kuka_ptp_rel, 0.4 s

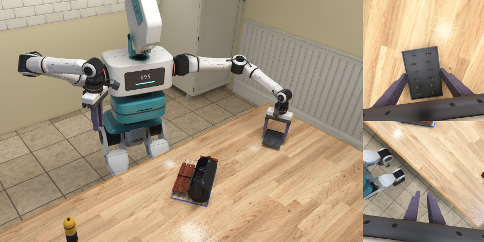R joints 148 57 -122 109 -57 98 -3, 374 -290 300, 0 0 -100, 76 -65 0, 21. L joints 100 72 -119 57 -77 76 -68, 430 643 31, 0 0 -100, -76 -64 0, 96. Torso joints 289. Base. Camera 1522 -521 1094, -74 39 -55, 44 90 6

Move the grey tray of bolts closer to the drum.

R: PTP_REL {A1 0.04, A2 0.05, A3 0.03, A4 0.12, A5 0.04, A6 0.03, A7 0.09}
L: PTP_REL {A1 7.98, A2 14.21, A3 2.55, A4 26.74, A5 -11.11, A6 6.70, A7 9.99}
L: GRIP(85.7)
